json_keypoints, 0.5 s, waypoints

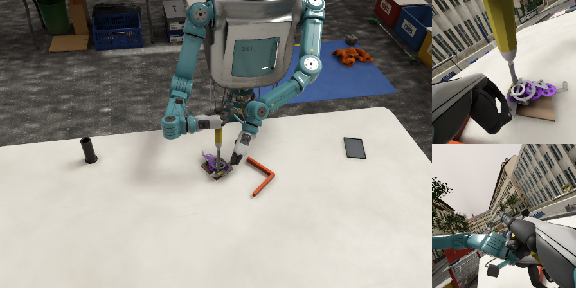R 477 -193 978, -55 81 -19, 76 58 30, 0, tips 67 94 80, 22 36 66, 5 33 57. L 562 -188 797, -3 -27 -96, -93 36 -7, 0, tips 18 -40 105, 19 -50 107, 7 -45 63. Base. Camera 1457 -477 1876, -67 16 -72, 20 98 4
{"right": {"points": [543.2, -290.4, 1001.1, 469.8, -198.5, 975.5, 484.9, -186.9, 981.5], "thumb": [67.3, 94.1, 79.8], "index": [21.9, 36.3, 66.3], "middle": [5.2, 33.2, 57.3]}, "left": {"points": [564.9, -155.9, 912.4, 552.4, -184.8, 796.2, 571.1, -191.9, 797.7], "thumb": [17.5, -39.8, 105.4], "index": [19.4, -50.4, 106.9], "middle": [6.6, -44.9, 62.9]}, "base": [0.0, 0.0, 0.000]}

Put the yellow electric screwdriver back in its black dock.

{"right": {"points": [554.8, -292.4, 1022.6, 479.9, -200.0, 1003.7, 495.5, -188.5, 1008.5], "thumb": [64.0, 96.1, 80.2], "index": [22.2, 38.9, 59.9], "middle": [4.9, 37.9, 55.4]}, "left": {"points": [565.0, -156.5, 908.1, 552.4, -185.0, 791.8, 571.0, -192.1, 793.3], "thumb": [17.5, -43.5, 104.4], "index": [19.9, -46.8, 105.6], "middle": [6.6, -44.7, 63.0]}, "base": [0.0, -0.8, -0.001]}
